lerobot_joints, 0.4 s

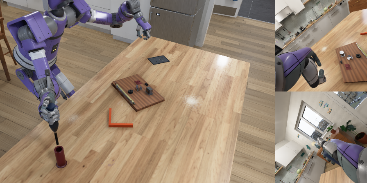R joints 56 13 40 110 4 -48 80, 562 -549 1098, 100 -3 1, -3 -100 1, 0, tips 65 95 80, 22 50 84, 5 46 83, -12 45 82. L joints 79 56 -17 115 64 -98 23, 514 288 1038, 0 0 -100, -98 18 0, 5, tips 18 -32 106, 18 -61 108, 6 -44 74, -10 -40 66. Torso joints 383. Base. Camera 1029 -1034 1717, -29 73 -62, 91 42 8
{"right_j1.pos": 56.3, "right_j2.pos": 12.6, "right_j3.pos": 40.1, "right_j4.pos": 110.3, "right_j5.pos": 3.7, "right_j6.pos": -48.4, "right_j7.pos": 79.8, "right_grip.pos": 0, "right_thumb_x.pos": 65.1, "right_thumb_y.pos": 94.9, "right_thumb_z.pos": 80.1, "right_index_x.pos": 21.8, "right_index_y.pos": 49.5, "right_index_z.pos": 84.1, "right_middle_x.pos": 4.8, "right_middle_y.pos": 46.1, "right_middle_z.pos": 83.0, "right_ring_x.pos": -11.6, "right_ring_y.pos": 45.4, "right_ring_z.pos": 82.4, "left_j1.pos": 78.6, "left_j2.pos": 55.7, "left_j3.pos": -17.3, "left_j4.pos": 114.7, "left_j5.pos": 63.7, "left_j6.pos": -98.0, "left_j7.pos": 23.1, "left_grip.pos": 5, "left_thumb_x.pos": 17.9, "left_thumb_y.pos": -32.3, "left_thumb_z.pos": 106.3, "left_index_x.pos": 18.0, "left_index_y.pos": -61.3, "left_index_z.pos": 107.9, "left_middle_x.pos": 6.3, "left_middle_y.pos": -43.6, "left_middle_z.pos": 73.9, "left_ring_x.pos": -9.9, "left_ring_y.pos": -40.1, "left_ring_z.pos": 65.7, "t1.pos": 383.5, "forward.pos": 0.0, "left.pos": 0.0, "turn_left.pos": 0.0}

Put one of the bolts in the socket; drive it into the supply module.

{"right_j1.pos": 54.3, "right_j2.pos": 12.4, "right_j3.pos": 37.6, "right_j4.pos": 113.1, "right_j5.pos": 4.5, "right_j6.pos": -49.8, "right_j7.pos": 81.8, "right_grip.pos": 0, "right_thumb_x.pos": 64.2, "right_thumb_y.pos": 95.3, "right_thumb_z.pos": 80.1, "right_index_x.pos": 21.8, "right_index_y.pos": 49.1, "right_index_z.pos": 80.2, "right_middle_x.pos": 4.9, "right_middle_y.pos": 45.7, "right_middle_z.pos": 78.4, "right_ring_x.pos": -11.6, "right_ring_y.pos": 45.2, "right_ring_z.pos": 79.7, "left_j1.pos": 78.7, "left_j2.pos": 55.8, "left_j3.pos": -17.2, "left_j4.pos": 114.8, "left_j5.pos": 63.8, "left_j6.pos": -98.1, "left_j7.pos": 23.1, "left_grip.pos": 6, "left_thumb_x.pos": 18.0, "left_thumb_y.pos": -32.1, "left_thumb_z.pos": 106.3, "left_index_x.pos": 17.9, "left_index_y.pos": -61.1, "left_index_z.pos": 107.7, "left_middle_x.pos": 6.3, "left_middle_y.pos": -43.7, "left_middle_z.pos": 74.2, "left_ring_x.pos": -9.9, "left_ring_y.pos": -40.1, "left_ring_z.pos": 65.8, "t1.pos": 383.0, "forward.pos": 0.0, "left.pos": 0.0, "turn_left.pos": 0.0}
